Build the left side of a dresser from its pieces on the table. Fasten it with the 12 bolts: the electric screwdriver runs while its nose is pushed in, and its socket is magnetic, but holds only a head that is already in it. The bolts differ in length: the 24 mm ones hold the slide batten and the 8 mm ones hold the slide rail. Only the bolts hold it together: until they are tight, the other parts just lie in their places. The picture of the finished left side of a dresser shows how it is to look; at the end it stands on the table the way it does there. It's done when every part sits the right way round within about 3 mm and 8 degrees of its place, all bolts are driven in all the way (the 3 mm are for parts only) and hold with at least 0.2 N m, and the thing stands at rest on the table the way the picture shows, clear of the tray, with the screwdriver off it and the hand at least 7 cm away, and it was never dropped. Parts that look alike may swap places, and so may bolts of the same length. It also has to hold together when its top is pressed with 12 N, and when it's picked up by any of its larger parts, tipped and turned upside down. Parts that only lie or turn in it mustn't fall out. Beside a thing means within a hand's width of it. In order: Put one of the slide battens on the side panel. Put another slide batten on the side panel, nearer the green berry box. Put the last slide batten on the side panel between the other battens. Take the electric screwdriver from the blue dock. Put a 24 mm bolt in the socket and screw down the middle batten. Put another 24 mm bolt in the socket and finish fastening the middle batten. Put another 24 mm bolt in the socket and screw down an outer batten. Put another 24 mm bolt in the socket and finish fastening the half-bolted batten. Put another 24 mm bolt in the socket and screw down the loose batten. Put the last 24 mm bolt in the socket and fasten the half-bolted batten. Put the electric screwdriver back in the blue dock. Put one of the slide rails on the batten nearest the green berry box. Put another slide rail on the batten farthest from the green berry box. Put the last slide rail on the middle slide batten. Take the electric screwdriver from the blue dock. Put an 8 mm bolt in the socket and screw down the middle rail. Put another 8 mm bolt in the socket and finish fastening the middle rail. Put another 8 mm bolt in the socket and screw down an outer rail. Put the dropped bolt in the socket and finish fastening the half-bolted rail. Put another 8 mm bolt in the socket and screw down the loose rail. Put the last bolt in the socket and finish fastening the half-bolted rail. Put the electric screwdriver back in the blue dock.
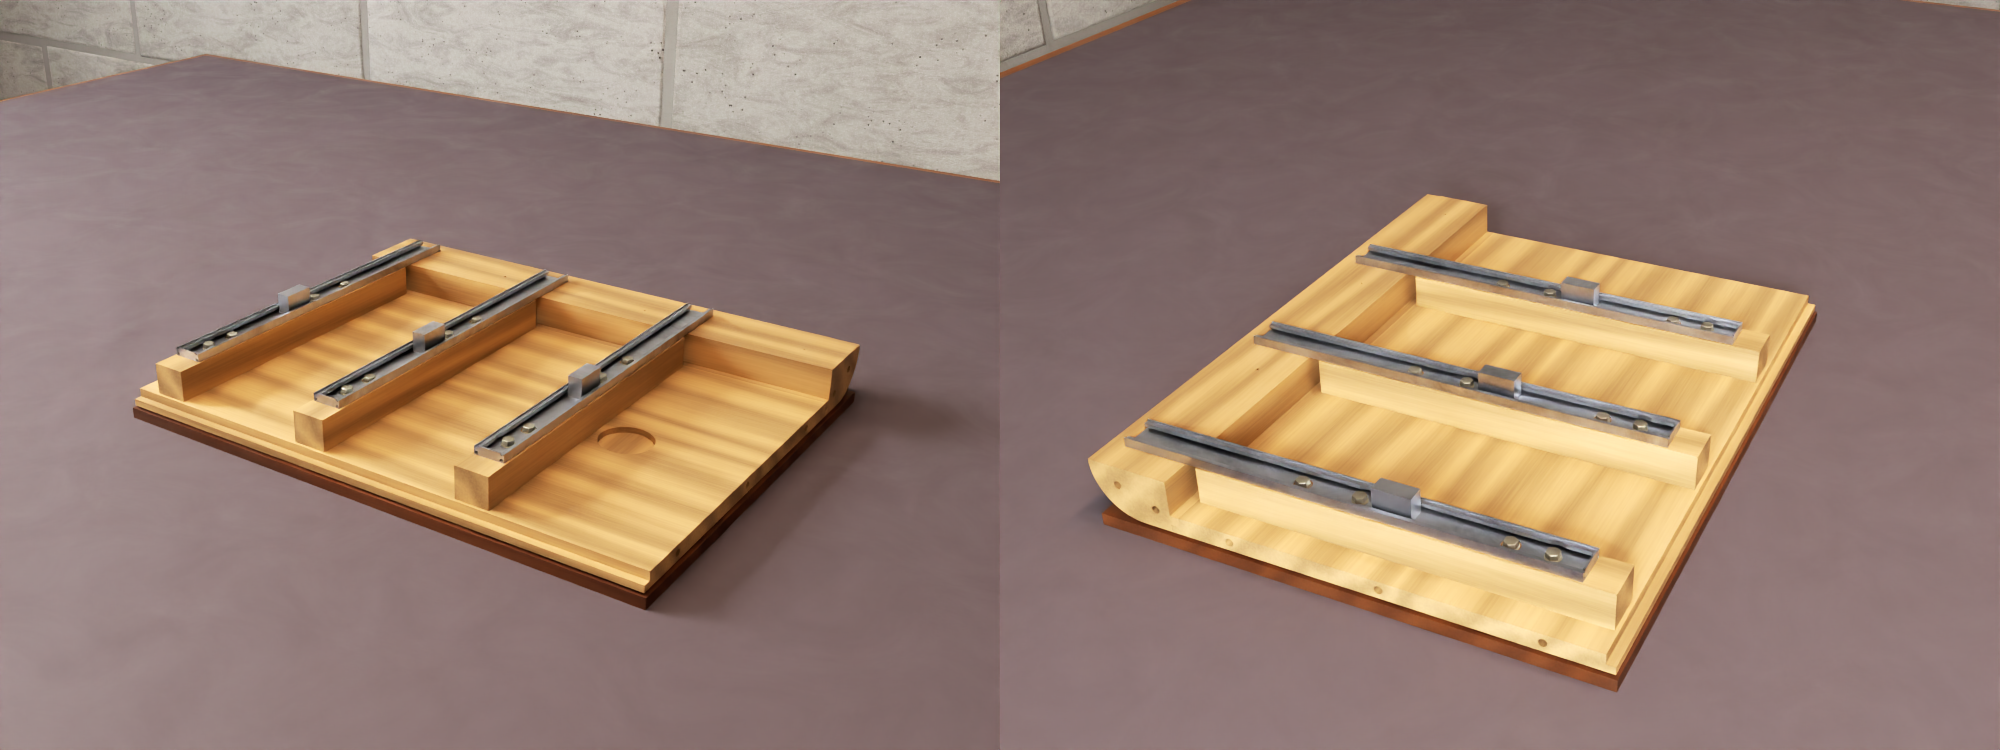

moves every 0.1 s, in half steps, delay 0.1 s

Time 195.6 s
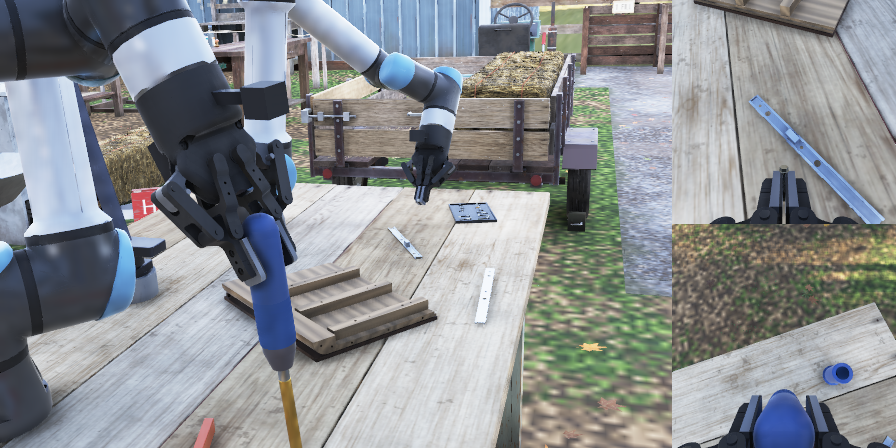C517 R477557401543588481442511419032 L537613637473576441411505546002

R521508601507482489500 L478506467489474515500
R521510601507482491500 L487504481493484509500
R521510603507482489500 L493502492
R521508605507480489500
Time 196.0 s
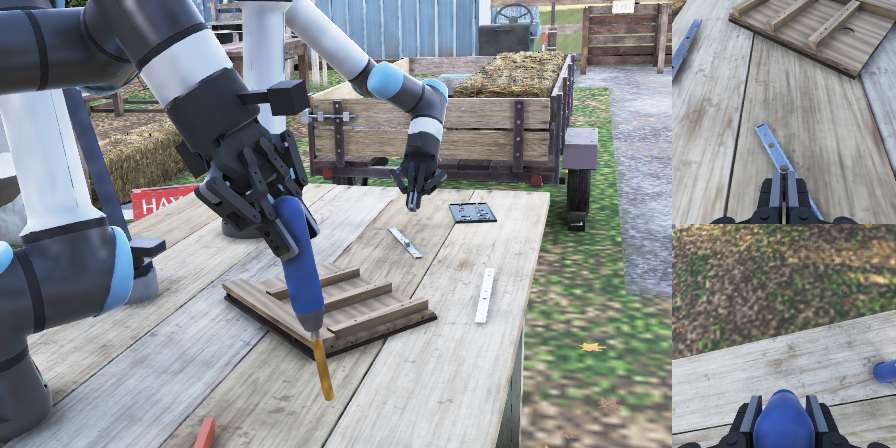C517 R482559421550586490452517414032 L533614632476571433406500534002

R521506607507480489500 L500500500
R521506607507482489500
R521508605507482489500
R521508603507480489500
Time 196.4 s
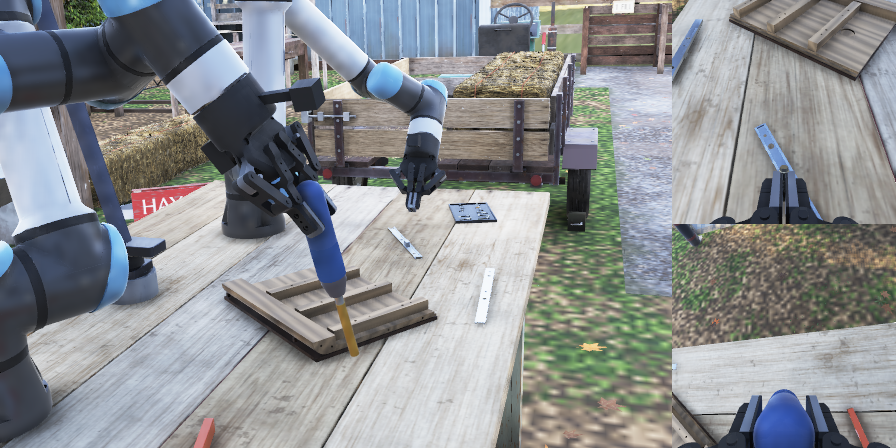C517 R487561444557582501466524409032 L533614632476571433406500534002

R519508603507480489500
R519506605507482489500
R521504605507482489500
R521504603507482489500
